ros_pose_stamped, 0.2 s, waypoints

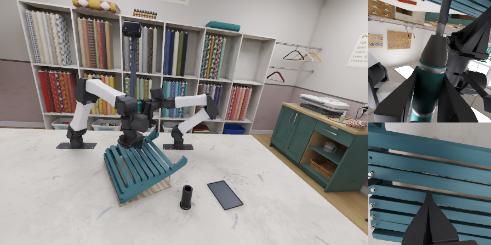R 244 76 106, -11 11 -99, 69 72 0, 0. L 154 45 211, 74 -66 -11, 67 74 1, 37. Camera 990 135 556, -91 18 -37, 15 98 11
right_pose: {position: {x: 0.2437, y: 0.0756, z: 0.1061}, orientation: {x: -0.372, y: -0.925, z: -0.032, w: 0.074}}
right_gripper: {position: 0.0000}
left_pose: {position: {x: 0.1541, y: 0.0451, z: 0.2112}, orientation: {x: 0.271, y: 0.695, z: -0.234, w: 0.623}}
left_gripper: {position: 0.0372}

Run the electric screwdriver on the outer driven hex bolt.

right_pose: {position: {x: 0.2436, y: 0.0757, z: 0.1062}, orientation: {x: -0.373, y: -0.924, z: -0.032, w: 0.075}}
left_pose: {position: {x: 0.1541, y: 0.0451, z: 0.2112}, orientation: {x: 0.272, y: 0.695, z: -0.234, w: 0.623}}
left_gripper: {position: 0.0264}
